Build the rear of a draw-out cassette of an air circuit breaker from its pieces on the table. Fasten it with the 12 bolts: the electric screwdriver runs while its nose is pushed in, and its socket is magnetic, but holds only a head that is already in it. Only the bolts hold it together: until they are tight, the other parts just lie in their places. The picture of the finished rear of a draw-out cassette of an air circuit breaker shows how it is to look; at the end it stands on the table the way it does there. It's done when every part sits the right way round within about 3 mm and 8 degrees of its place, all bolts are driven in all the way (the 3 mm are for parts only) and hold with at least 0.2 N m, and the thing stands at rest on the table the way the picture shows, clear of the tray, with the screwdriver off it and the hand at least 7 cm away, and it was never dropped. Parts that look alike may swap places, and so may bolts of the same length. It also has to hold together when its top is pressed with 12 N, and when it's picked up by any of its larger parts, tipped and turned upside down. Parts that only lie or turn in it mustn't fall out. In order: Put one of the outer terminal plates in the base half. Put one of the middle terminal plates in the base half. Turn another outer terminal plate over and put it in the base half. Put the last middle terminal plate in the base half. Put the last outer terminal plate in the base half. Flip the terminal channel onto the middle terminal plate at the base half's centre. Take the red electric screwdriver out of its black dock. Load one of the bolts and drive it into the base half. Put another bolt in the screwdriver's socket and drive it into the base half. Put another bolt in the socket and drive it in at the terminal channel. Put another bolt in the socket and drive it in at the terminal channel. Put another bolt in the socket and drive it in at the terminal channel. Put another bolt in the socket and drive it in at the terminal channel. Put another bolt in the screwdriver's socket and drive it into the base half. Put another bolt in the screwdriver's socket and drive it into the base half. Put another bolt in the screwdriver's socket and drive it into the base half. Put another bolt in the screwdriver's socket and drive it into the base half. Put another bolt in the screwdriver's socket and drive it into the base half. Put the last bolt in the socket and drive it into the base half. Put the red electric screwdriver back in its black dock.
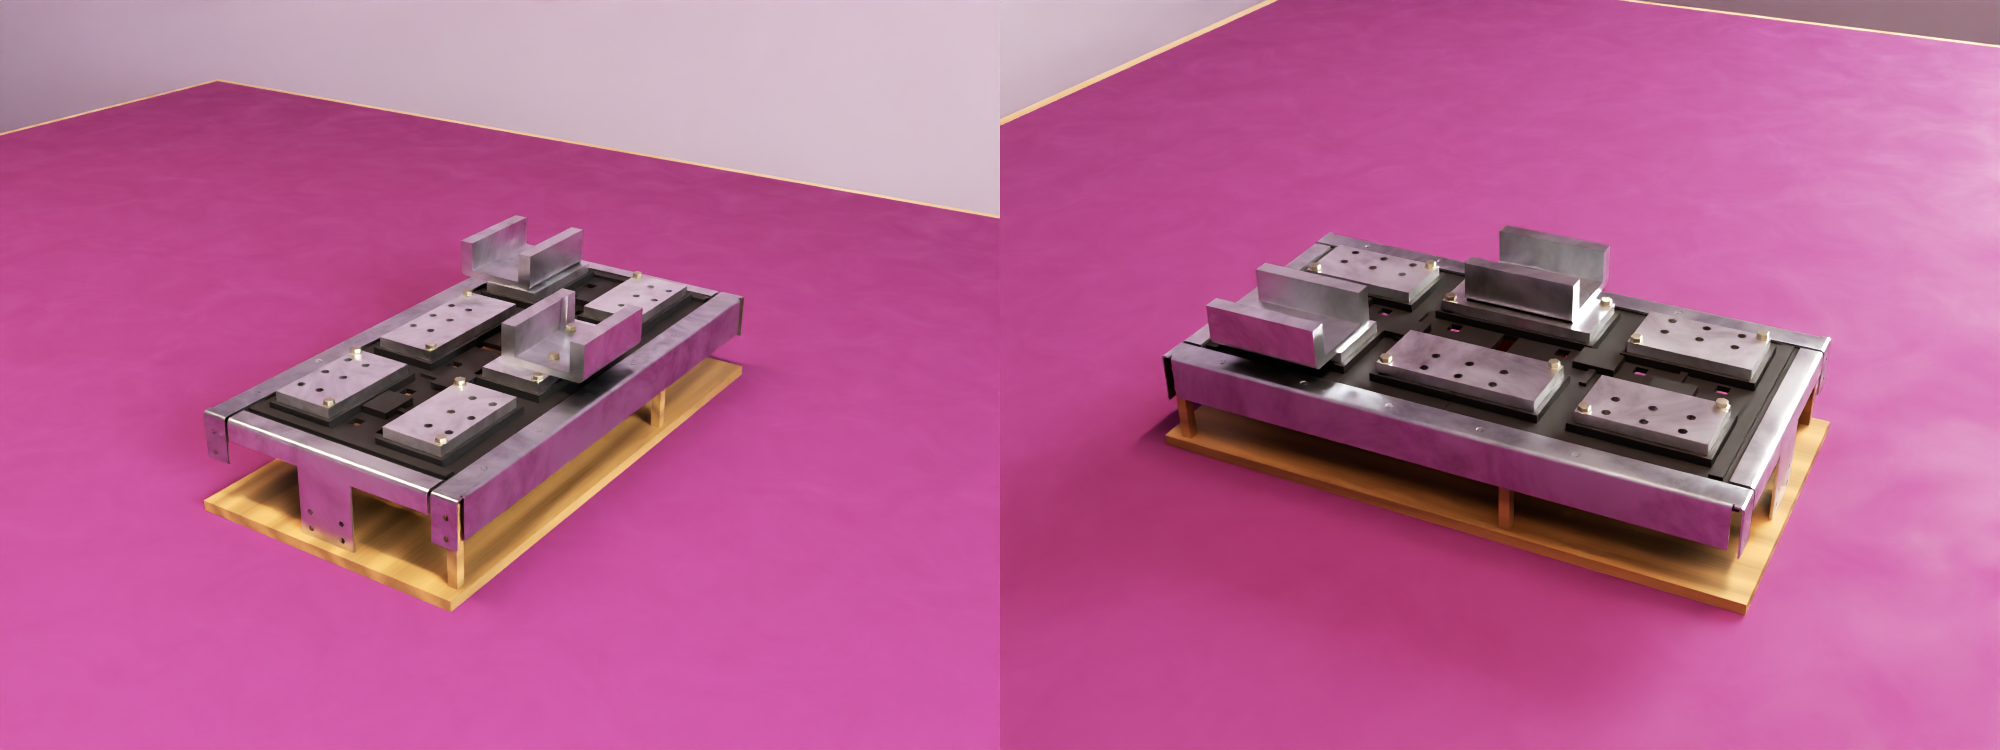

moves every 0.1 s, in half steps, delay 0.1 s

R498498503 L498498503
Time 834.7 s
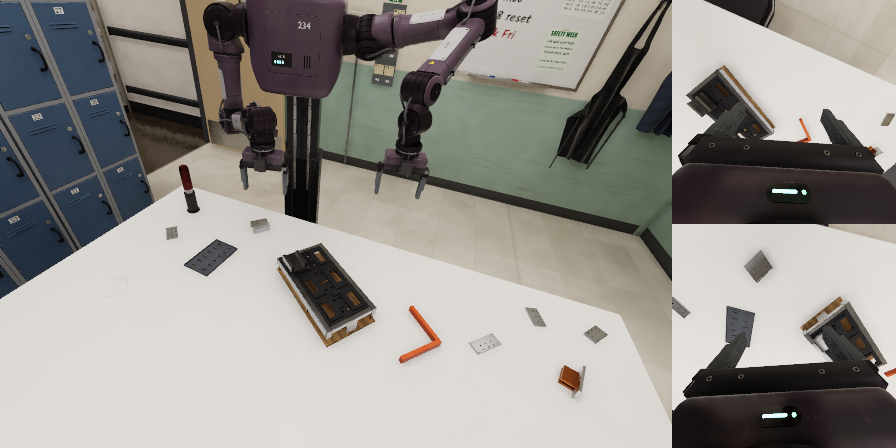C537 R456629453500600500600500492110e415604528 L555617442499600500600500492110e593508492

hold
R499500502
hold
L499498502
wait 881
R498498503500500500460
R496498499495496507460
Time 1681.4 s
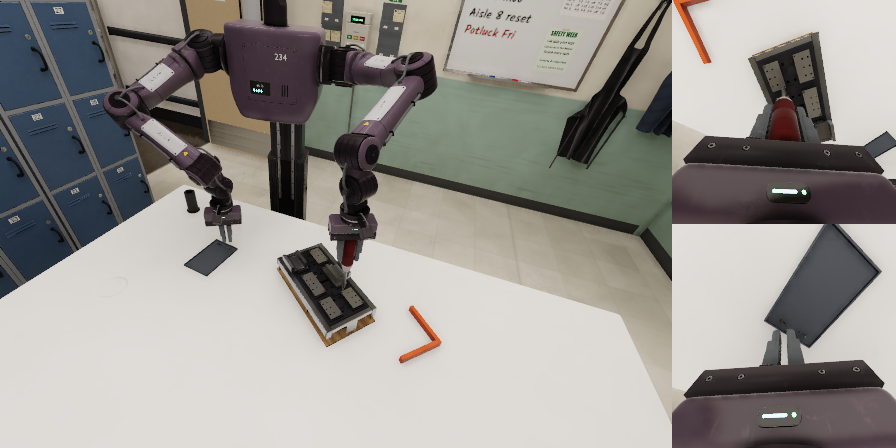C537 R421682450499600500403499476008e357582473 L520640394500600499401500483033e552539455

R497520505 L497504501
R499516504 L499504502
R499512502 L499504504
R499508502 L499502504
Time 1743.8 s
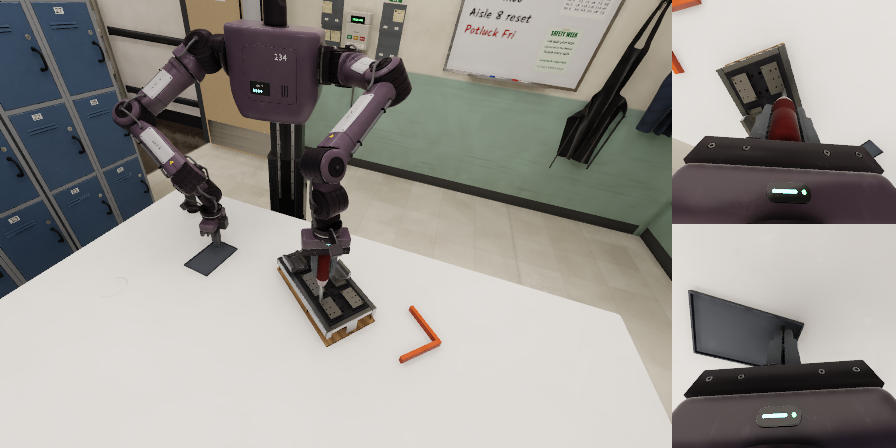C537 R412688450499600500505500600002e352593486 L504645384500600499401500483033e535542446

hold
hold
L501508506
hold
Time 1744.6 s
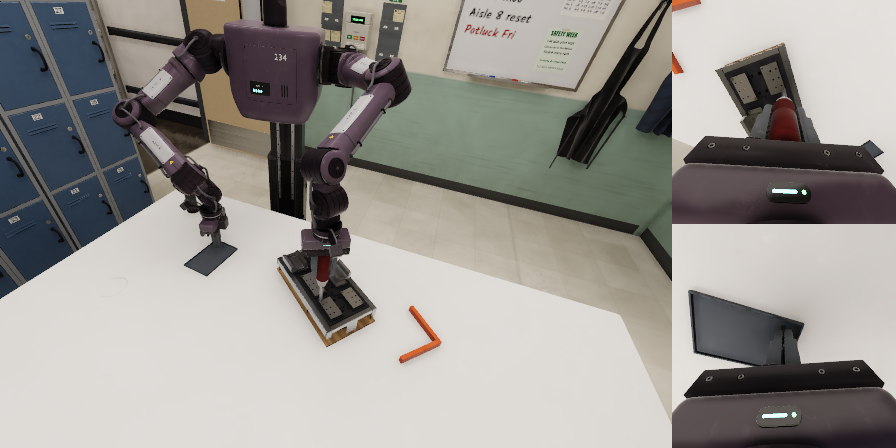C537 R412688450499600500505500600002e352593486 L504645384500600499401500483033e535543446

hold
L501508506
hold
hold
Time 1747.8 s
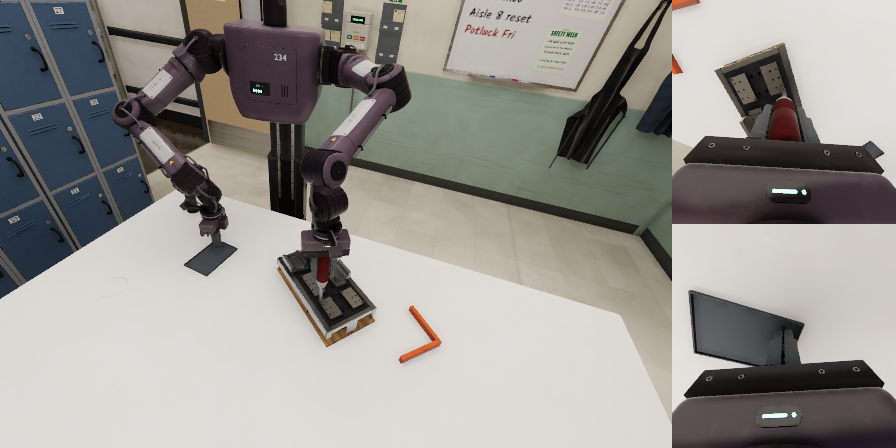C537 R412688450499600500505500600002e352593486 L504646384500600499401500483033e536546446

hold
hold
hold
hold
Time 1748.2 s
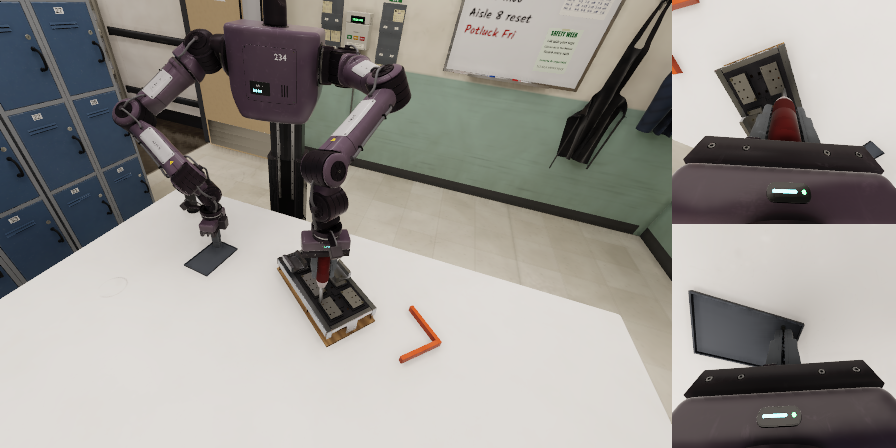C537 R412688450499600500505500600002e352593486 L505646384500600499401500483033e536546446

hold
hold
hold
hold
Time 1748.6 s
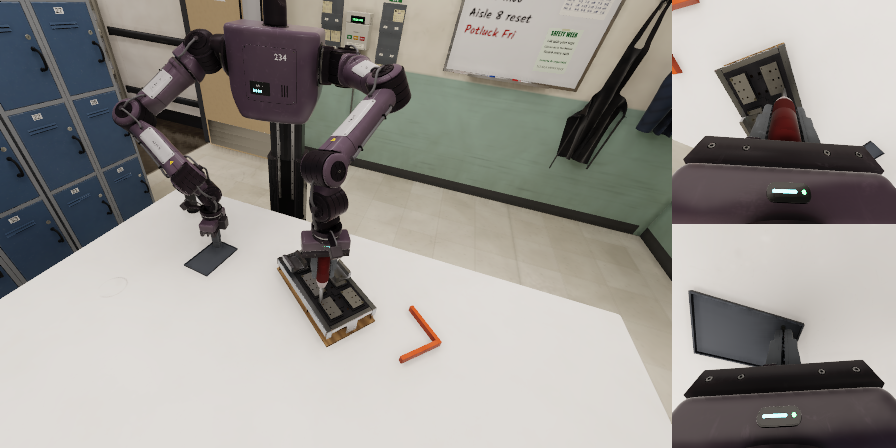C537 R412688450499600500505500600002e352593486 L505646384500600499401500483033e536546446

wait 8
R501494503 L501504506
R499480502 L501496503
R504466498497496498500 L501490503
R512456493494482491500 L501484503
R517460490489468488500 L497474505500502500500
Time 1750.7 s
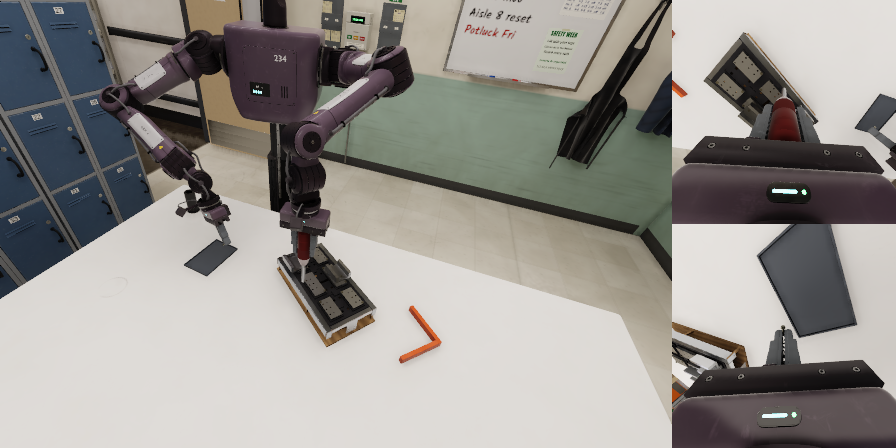C537 R426676440535590476437542565002e341585494 L490636394500600499404500527033e535536447

R535488478451448491500 L437488546502554501500
R533488477448450494500 L438486548502552501500
R534486475446454494500 L438484548500552500500
R536484476445456496500 L441486547500552500500
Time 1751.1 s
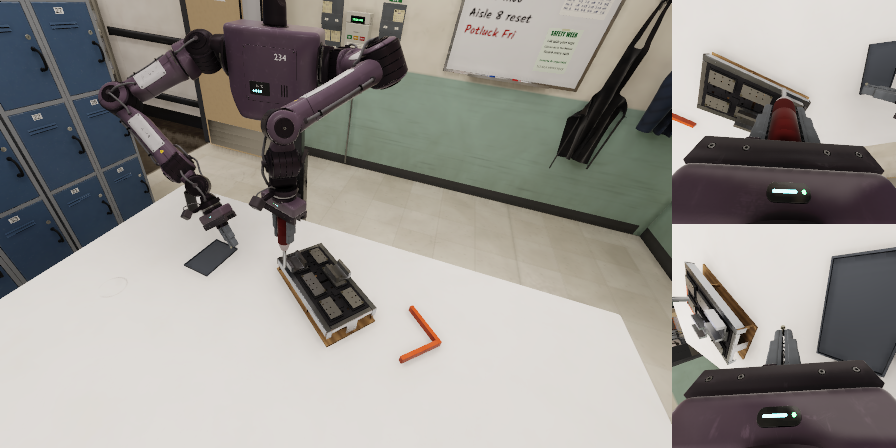C537 R433673434553576463423562516002e339584497 L476633404500600500423500564033e530532446

R535484478441460498500 L446488543500548500500
R535484478437464500500 L452488538500542500500
R536484479436466502500 L462490530502534501500
R535484478434470504500 L473492522501524503500
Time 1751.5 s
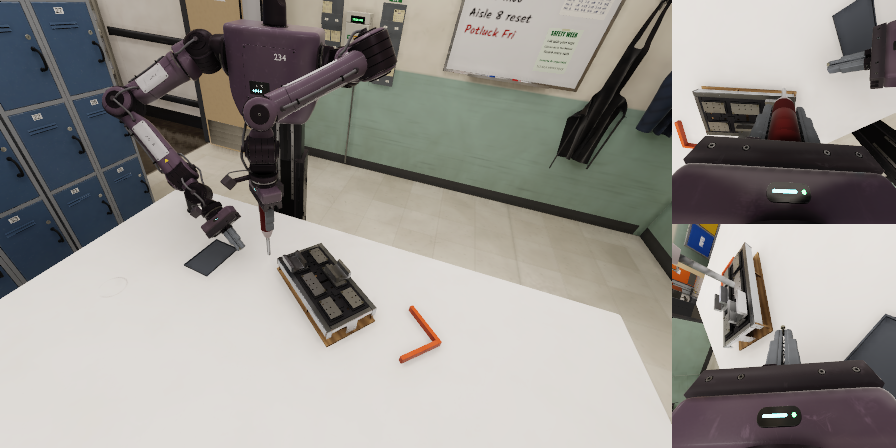C537 R441670428568555452427558463002e341588496 L463631413500600499452501588033e523528446

R534482479434474504500e530524481 L483492515499516502500
R532482481436476505500 L490494510500510500500
R531482480438482506500
R532486481446488504500
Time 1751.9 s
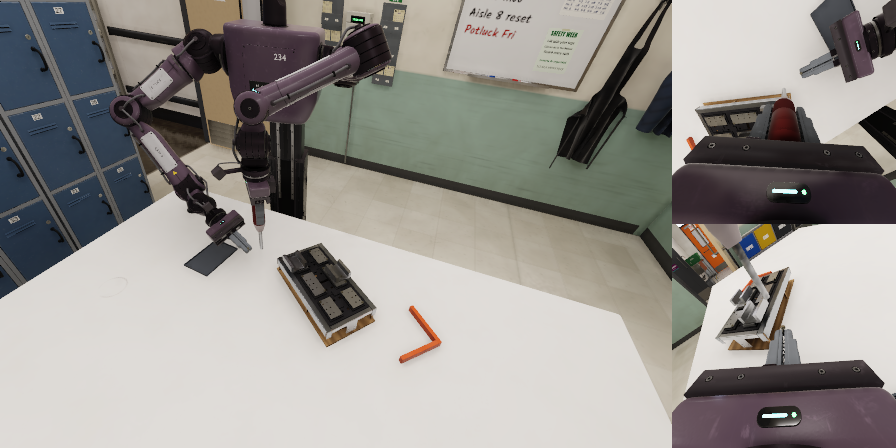C537 R448666423578532446438527427002e347593493 L458630417500600500465500594033e520527446

R536490479462492503500 L503496502
R536494479477496501500
R527496485
R516498491497500501500
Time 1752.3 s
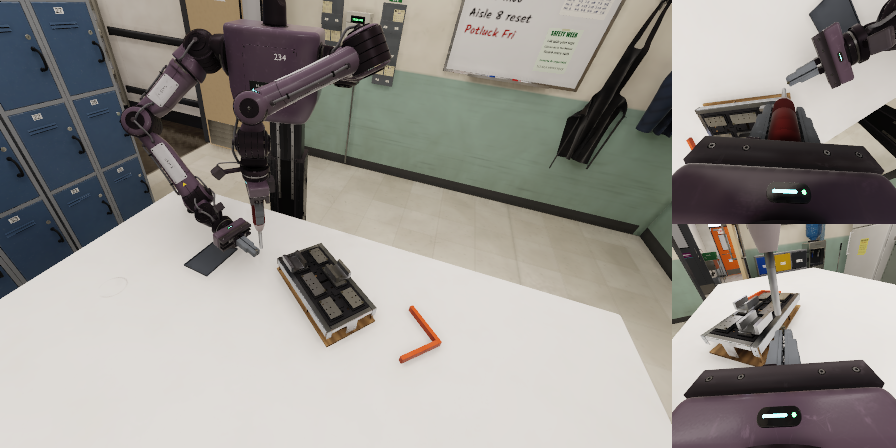C537 R455664418581517444443501418002e355599490 L458630417500600500465500594033e520527446

hold
hold
hold
hold
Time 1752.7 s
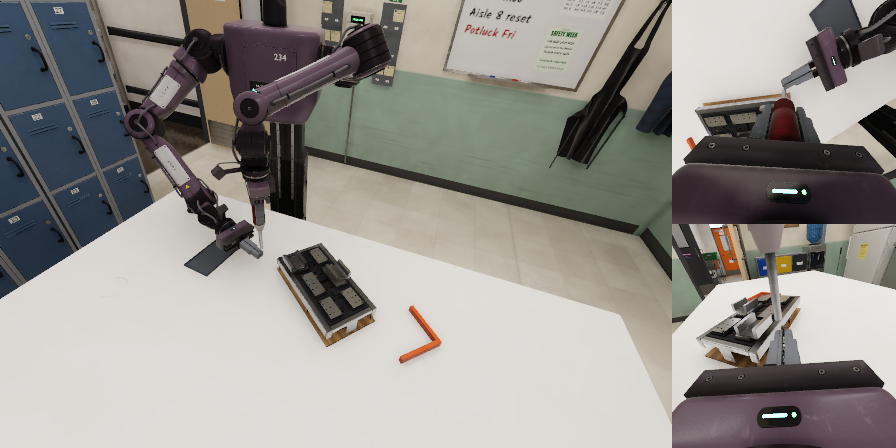C537 R457664416581516444443500418002e357599489 L458630417500600500465500594033e520527446

hold
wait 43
L499498502
L496502499
L496506499
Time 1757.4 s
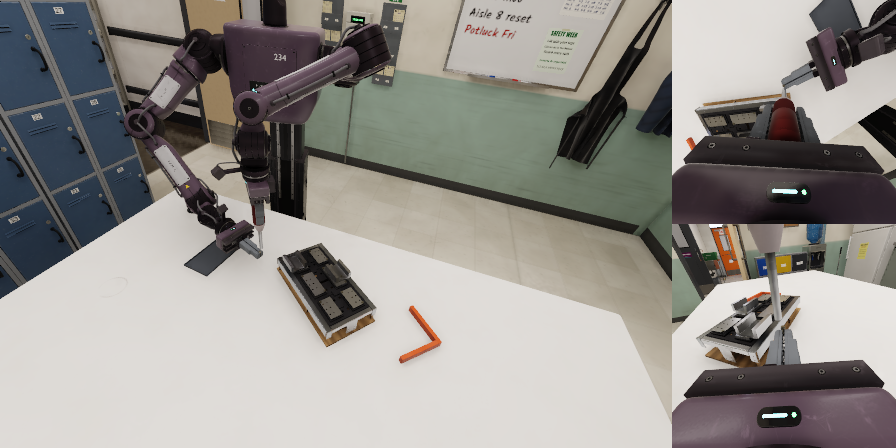C537 R457664416581516444443500418002e357599489 L458630417500600500465500594033e520527446

L496506499
L497504501
L502504501
L503502502
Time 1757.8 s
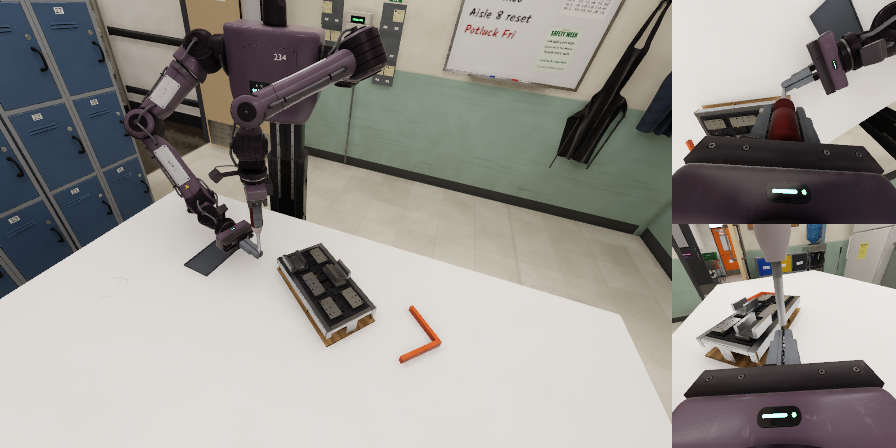C537 R457664416581516444443500418002e357599489 L457632416500600500465500594033e518528445

L501500503
L501500503500490500500
L502498501500472500500
L503498502499458502500
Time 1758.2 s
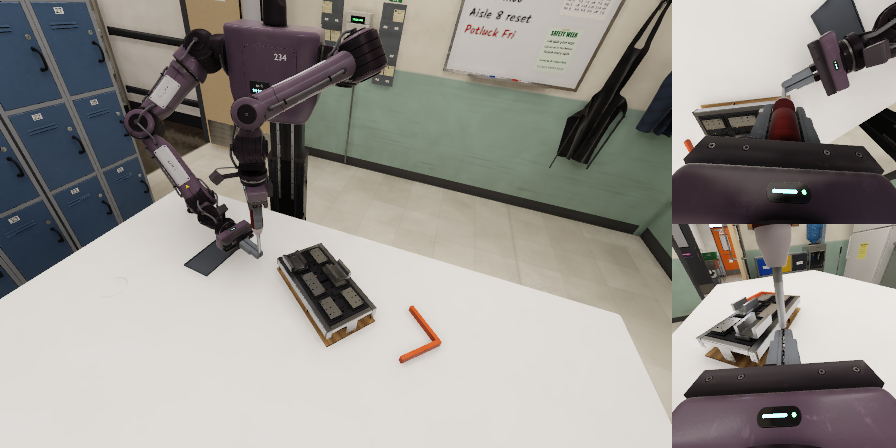C537 R457664416581516444443500418002e357599489 L457633416500600500462500592033e518529445

L505498503497450501500
L504498505498446499500e499510497
L501498506500446500500
L499498504500446500500
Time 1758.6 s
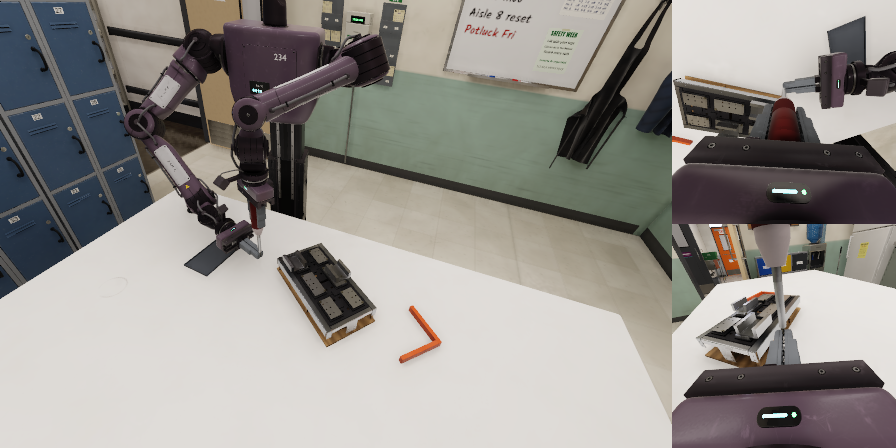C537 R457664416581516444443500418002e357599489 L457633416499600500431500572033e520532444

L499498504500448500500
L499498502500448500500
R502496501 L499498502500446500500
L499498502502444501500
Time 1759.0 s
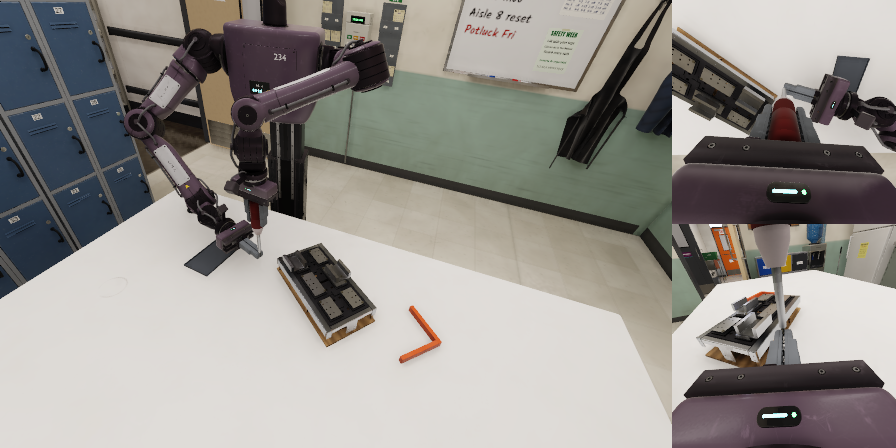C537 R457664416581516444443500418002e357599489 L457633417500600499410500543033e521535444

L502496501502440501500
L502498501499436502500e498502499
L503498502499432502500e494492501
L502496504500430500500
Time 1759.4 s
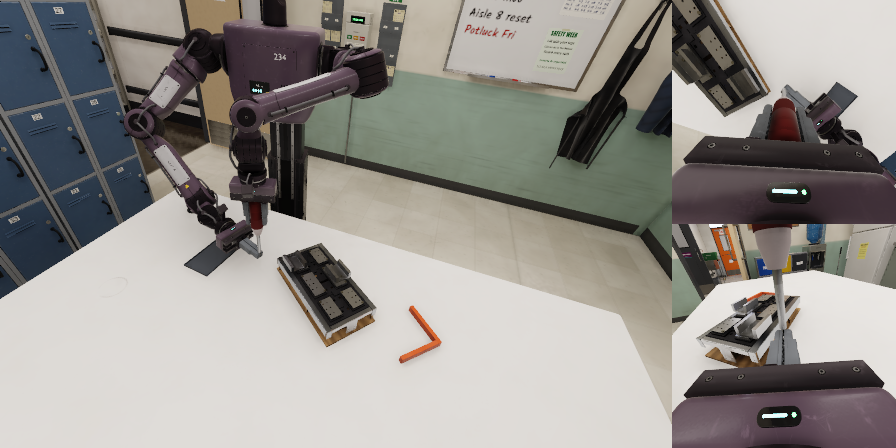C537 R457664416581516444443500418001e357599489 L457633416500600500400500493033e521537443

L501498506500430500500e496504499
L501498503500430500500e493496500
L502498504500434500500
L501498503500442500500e494504498
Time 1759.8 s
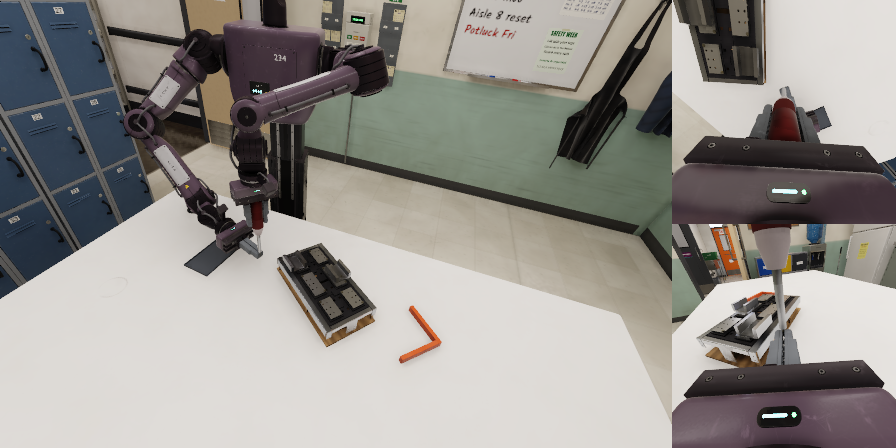C537 R457664416581516444443500418002e357599489 L457633417500600500419500442033e521537443

L501498503500452500500e491494499
L502498504500466500500
L502500504500482500500
hold
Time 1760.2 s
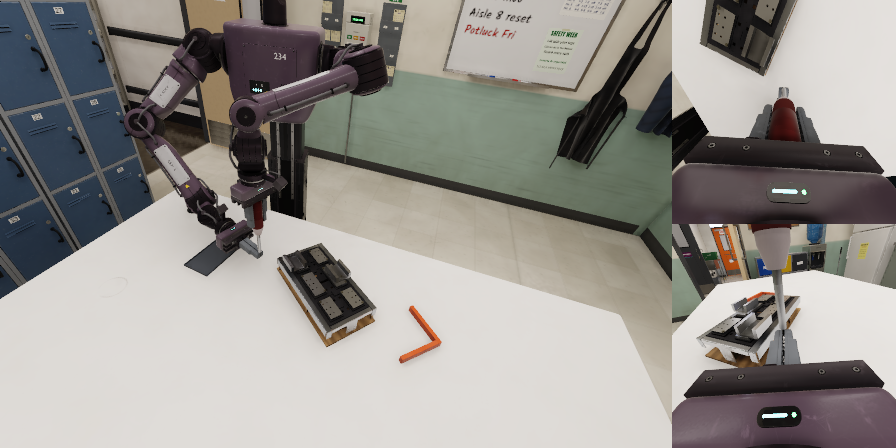C537 R457664416581516444443500418002e357599489 L457633417500600500443500418033e520536443

L502498501
hold
hold
hold
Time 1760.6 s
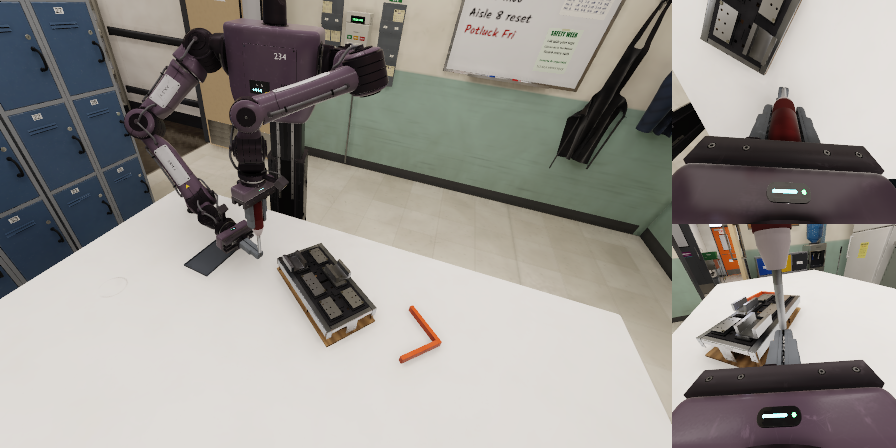C537 R457664416581516444443500418002e357599489 L457633417500600500447500415033e520537443

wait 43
R501498503500500500514
R501498503500500500507
hold
hold
hold
hold
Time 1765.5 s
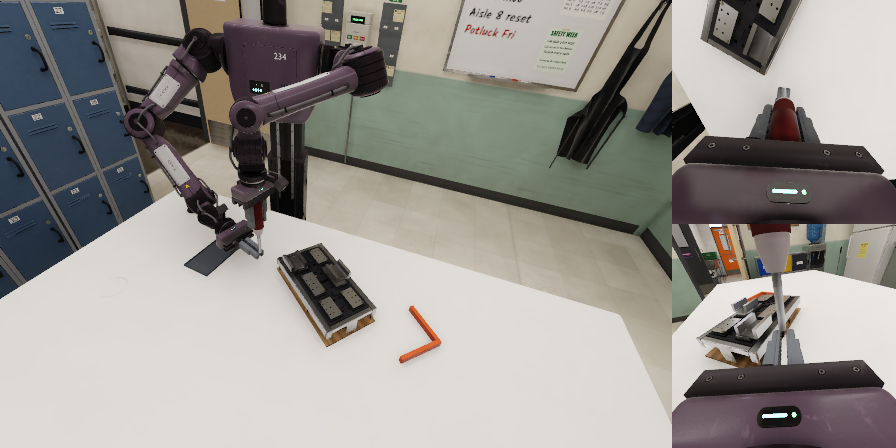C537 R457664416581516444443500418007e357599489 L457634417501600500447500415033e520537443

hold
R492498509
R482496516 L503494502
R478494519 L508486498500502500500
R480494518 L518480491500506500500
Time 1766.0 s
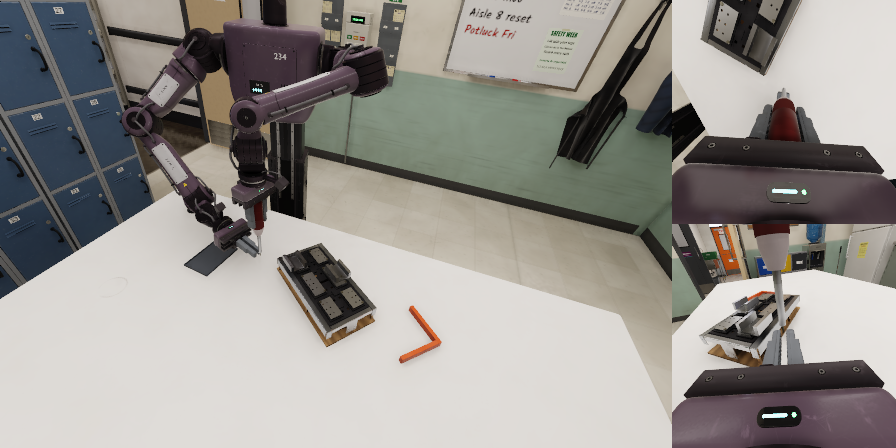C537 R454664418581517444443500418007e355598490 L458633416501600500447500415033e521537443

R484496513 L536484479500514500500
R490496510 L555492470500520500500e524486507
L569498460500526500500
L575502454499530502500
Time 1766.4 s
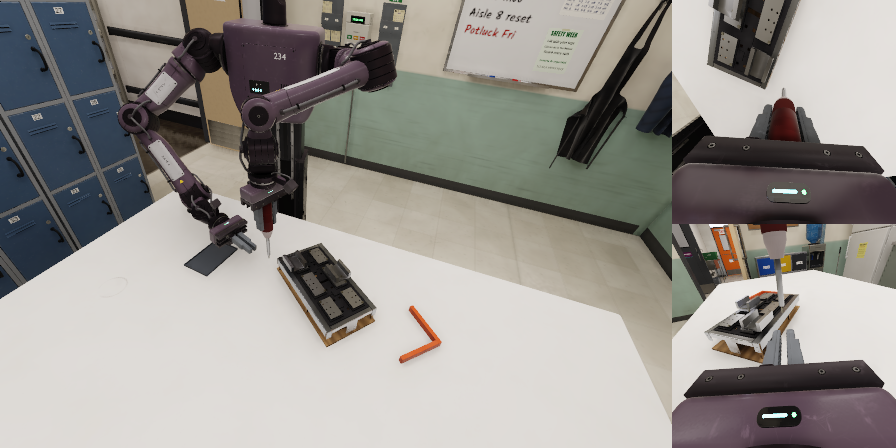C537 R451663421581517444443500418007e352596492 L466631410501600500437501423033e525534444

R502498501 L578502454499530502500
L579500455498530499500
L579500455498530499500e514492507
L577500451500530500500
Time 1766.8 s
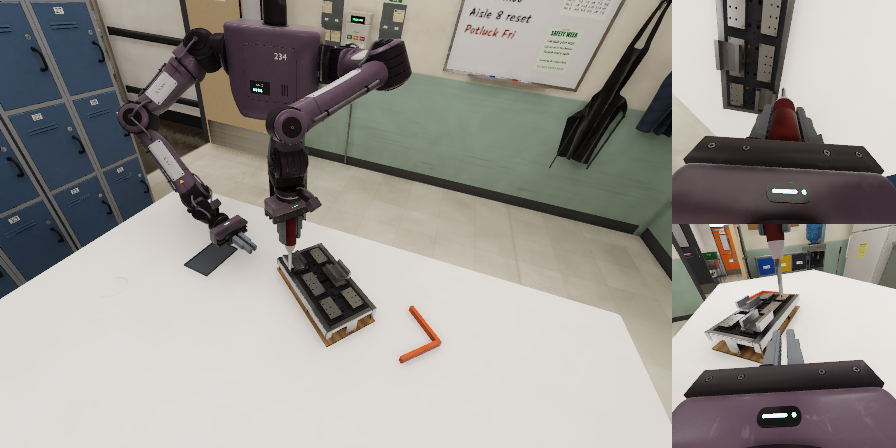C537 R451663421581517444443500418007e352596492 L484632399500600500420500440033e533533447

L577500451500530500500e512514501
L577500451498530499500
L580502453498532499500e505524496
L576500453498532499500
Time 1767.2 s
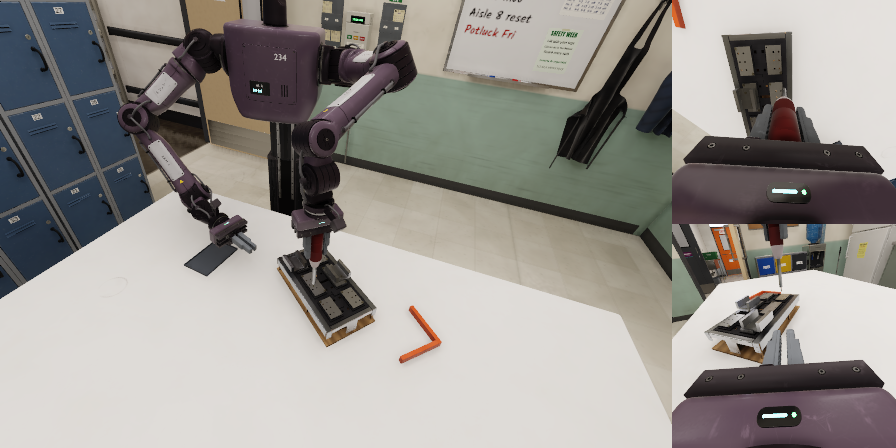C537 R451663421581517444443500418007e352596492 L501633387500600500408500460033e536534448

L571502459500528500500e491526492
L561502464498526499500
L546514476498518499500
L527520485498512499500
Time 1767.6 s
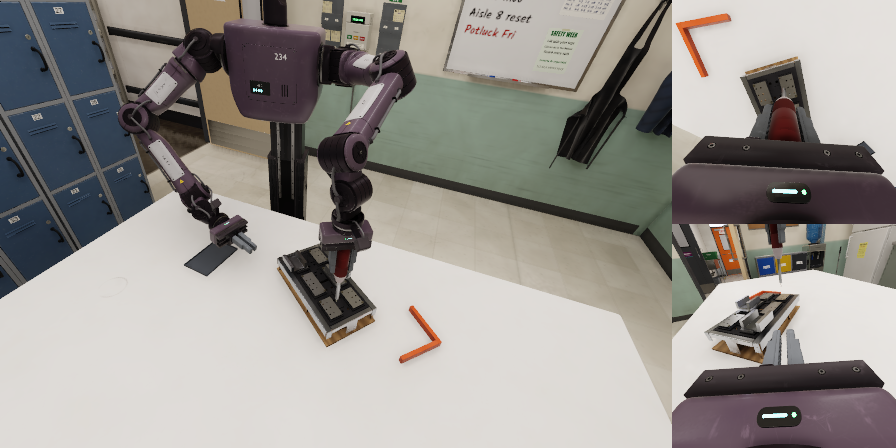C537 R451663421581517444443500418007e352596492 L516635378500600499402500480033e537538447

L513520495e484532491
L504514501
L501508506500500500500
hold
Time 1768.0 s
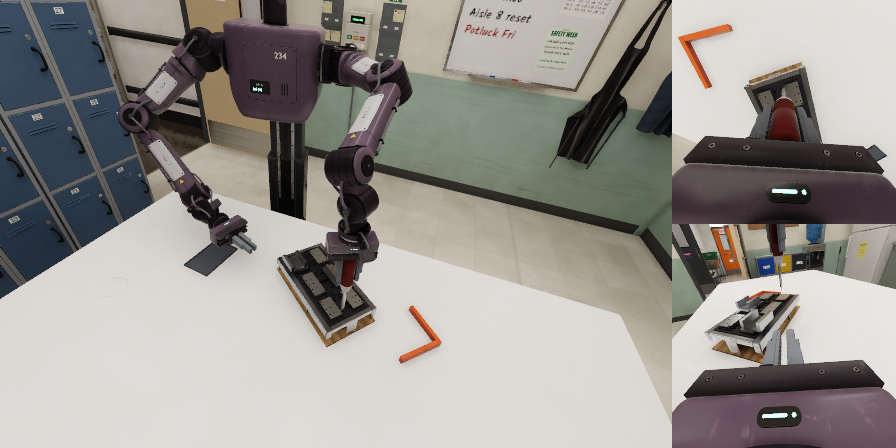C537 R451663421581517444443500418007e352596492 L519640376501600499401501484033e536543446

hold
hold
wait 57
L499498504
L498502503
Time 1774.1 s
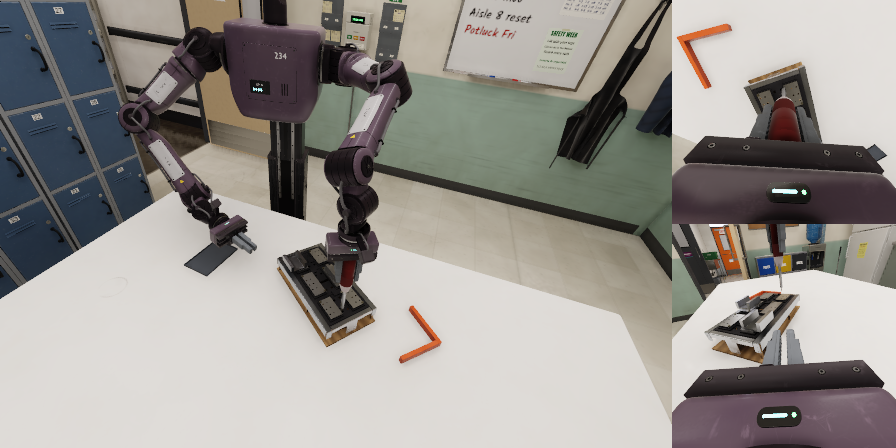C537 R451663421581517444443500418007e352596492 L519640376501600499401500484033e535543446

L498506503
L498506503
L501504503
L502502504
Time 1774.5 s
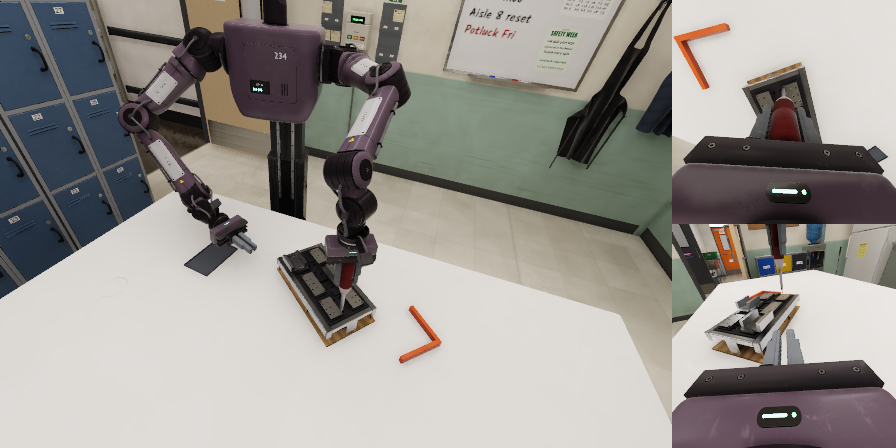C537 R451663421581517444443500418007e352596492 L519641376501600499401500484033e535544446

L499500504
L499498504
L499498504
hold
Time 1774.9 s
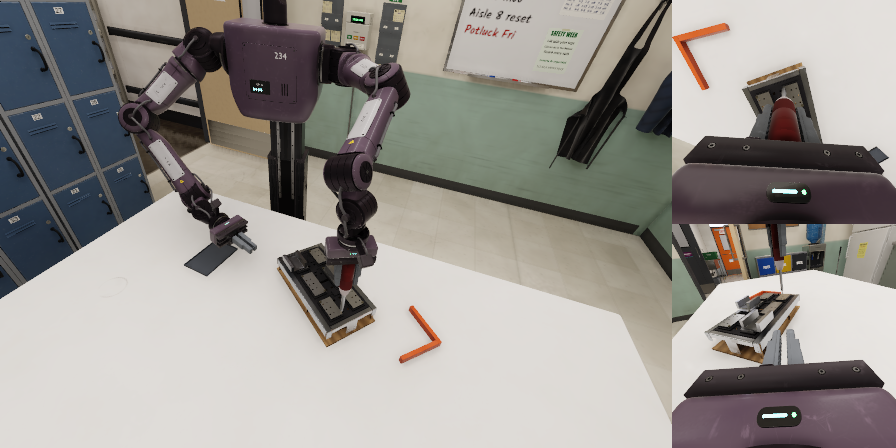C537 R451663421581517444443500418007e352596492 L519642376501600499401500484033e534545445

hold
L498496506
hold
L498496503
L499496502
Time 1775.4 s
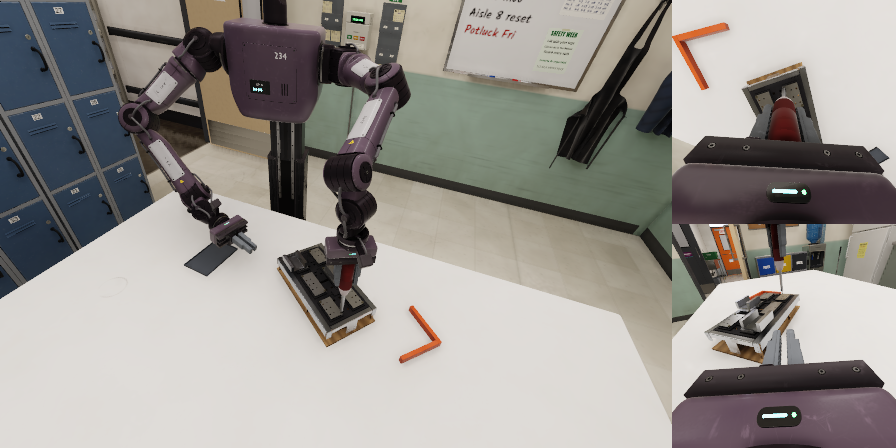C537 R451663421581517444443500418007e352596492 L519643376501600499401501484033e535545446

L501496503
L502496504
L503496507
L500498507
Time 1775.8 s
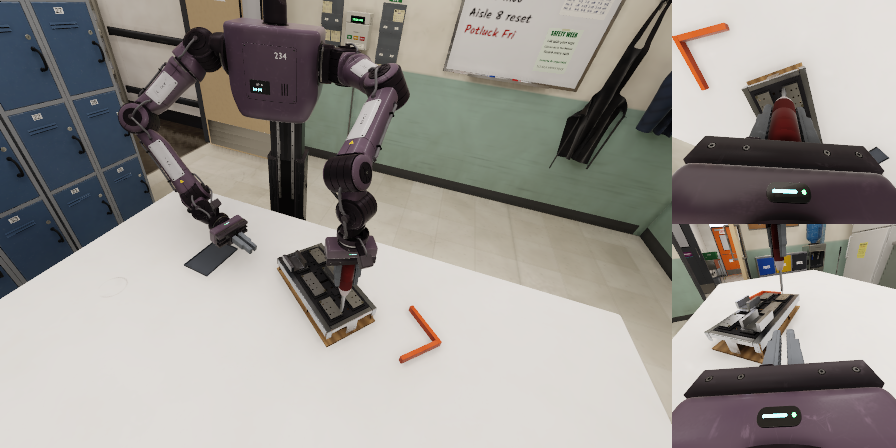C537 R451663421581517444443500418007e352596492 L519643376501600499401500484033e534545445

L499500504
hold
hold
hold
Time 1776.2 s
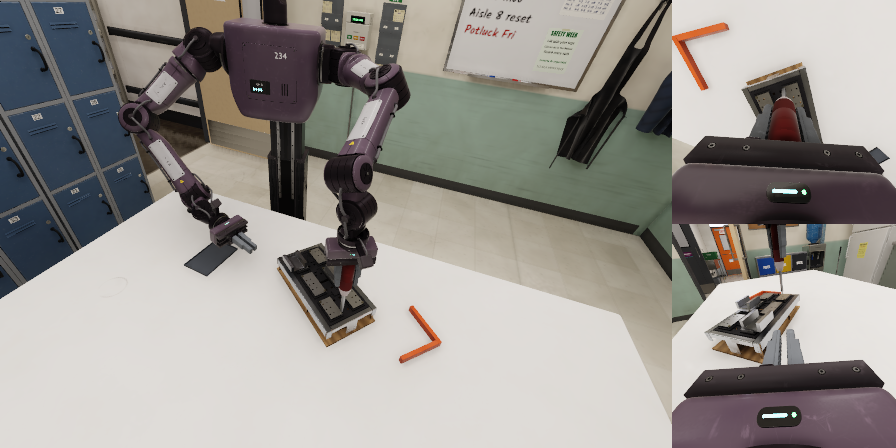C537 R451663421581517444443500418007e352596492 L519643376500600499401500484033e535546445

hold
L499496504
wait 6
L499498504
L499500504
L499502504
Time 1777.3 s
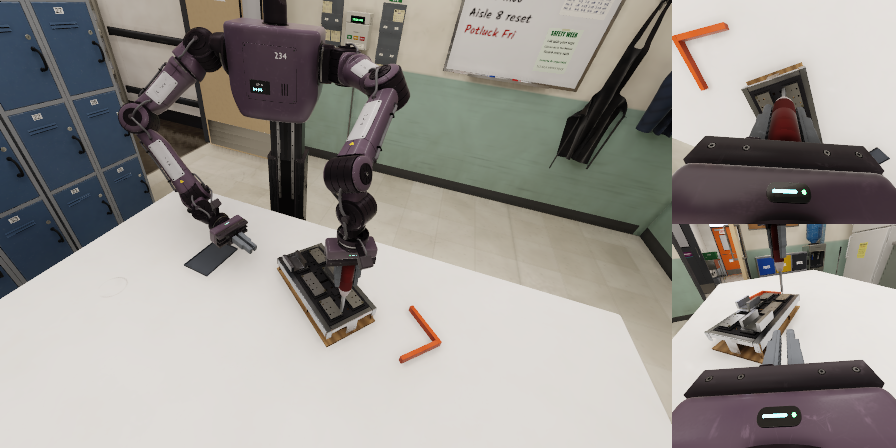C537 R451663421581517444443500418007e352596492 L519644376501600499401500484033e535546445

hold
L502498504
L501498506
L500498507
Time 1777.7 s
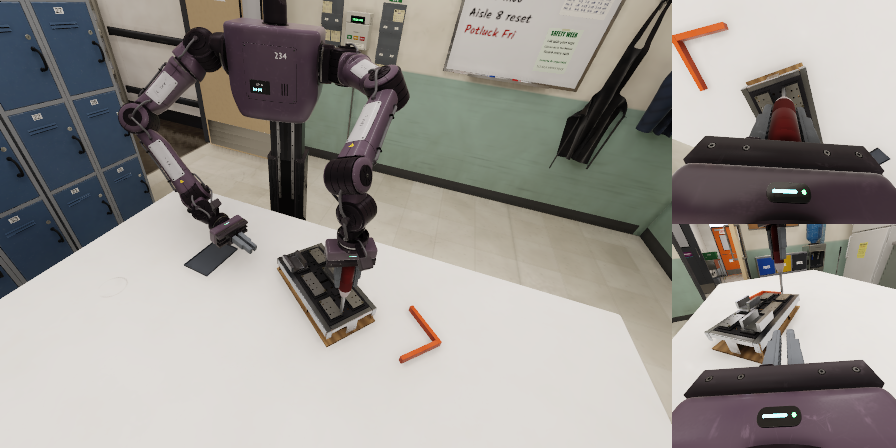C537 R451663421581517444443500418007e352596492 L519644376500600499401500484033e534546445

hold
L499500504
L499502504
L500504507
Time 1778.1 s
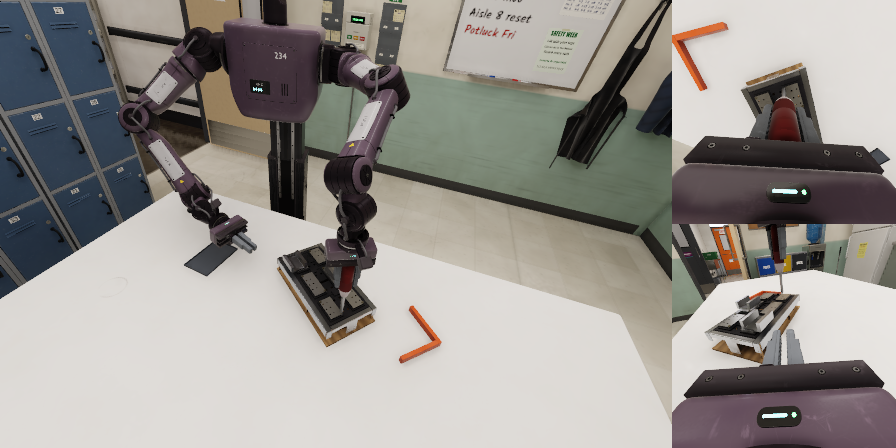C537 R451663421581517444443500418007e352596492 L519644376500600499401500484033e535546445

L502508508
L502510508
L503510507
hold
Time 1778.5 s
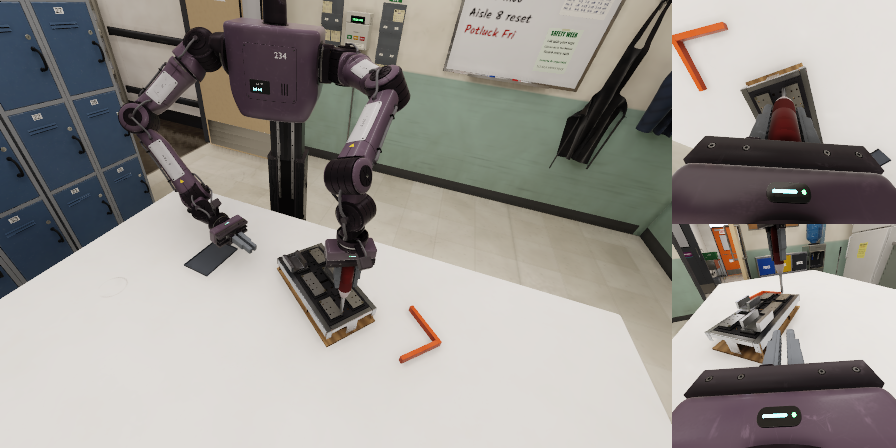C537 R451663421581516444443500418007e352596492 L519645376501600498401500484033e535546446

hold
L500508507
hold
hold
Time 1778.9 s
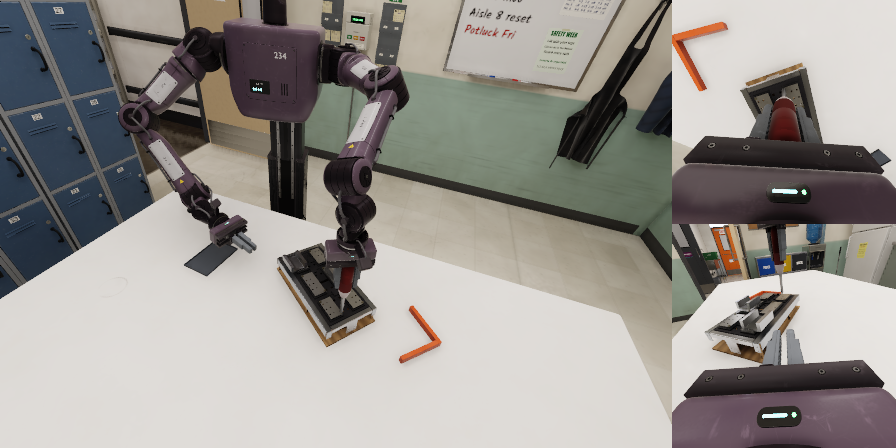C537 R451663421581516444443500418007e352596492 L519645376501600498401500484033e535547445

hold
hold
hold
hold
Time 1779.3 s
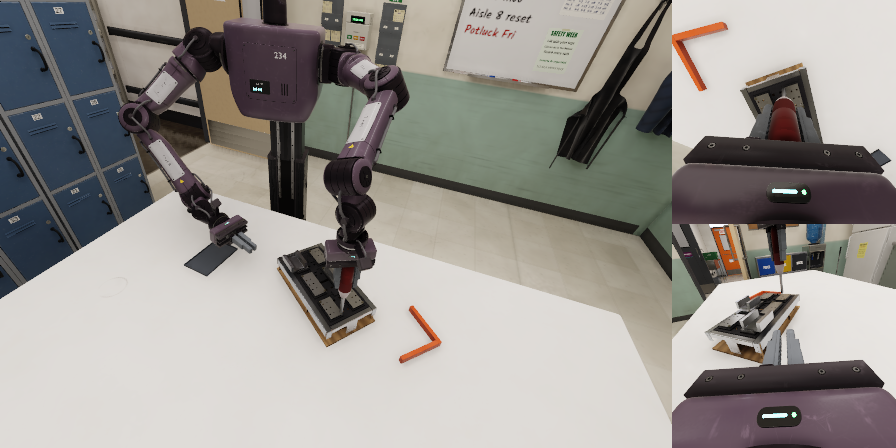C537 R451663421581516444443500418007e352596492 L519645376501600498401500484033e535547445

hold
L502508508
hold
hold
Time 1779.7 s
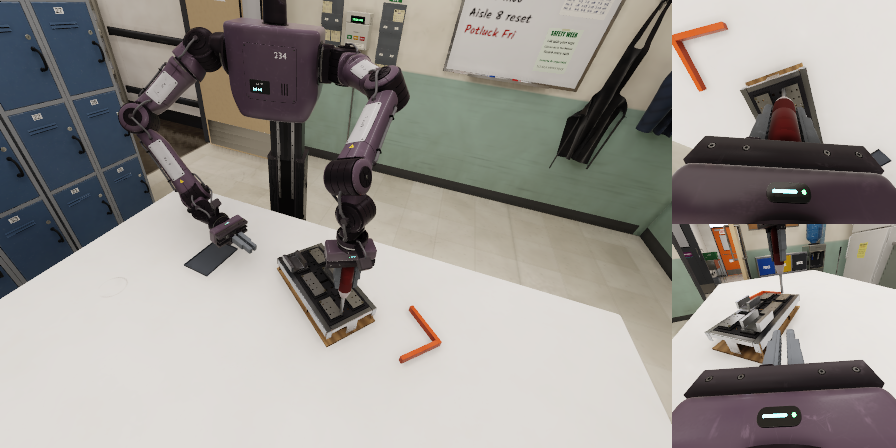C537 R451663421581516444443500418007e352596492 L519645376501600498401500484033e535547445

hold
hold
hold
L500508507
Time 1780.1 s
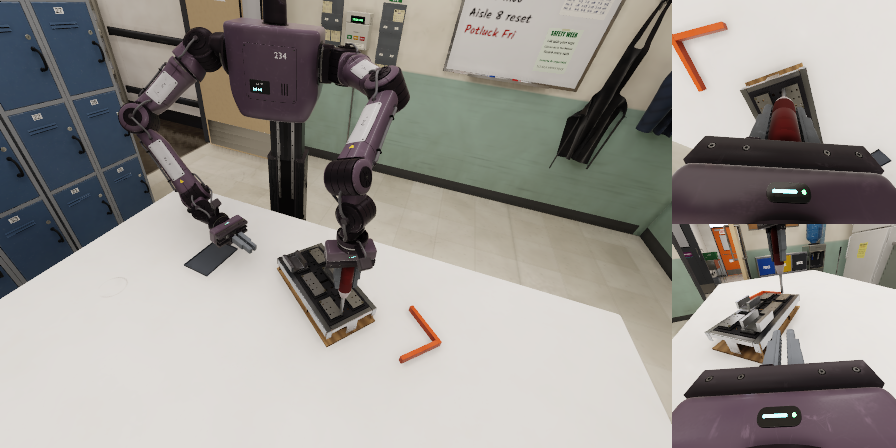C537 R451663421581516444443500418007e352596492 L519645376501600498401500484033e535547446

hold
L502508508
hold
hold
